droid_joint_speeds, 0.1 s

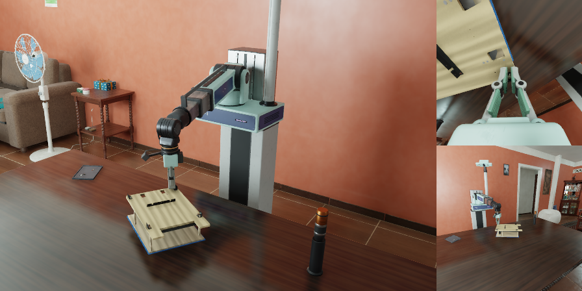R joints -11 81 72 73 1 -83 -122, 631 120 102, -3 2 -100, -73 -68 1, 6. Torso joints 690. Base. Camera 1731 1055 792, -78 -52 -35, -56 83 3

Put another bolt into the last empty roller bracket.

[0.03, -0.01, 0.006, 0.006, 0.07, -0.04, -0.04, 0.94, 0.000, 0.000, 0.000, 0.00]
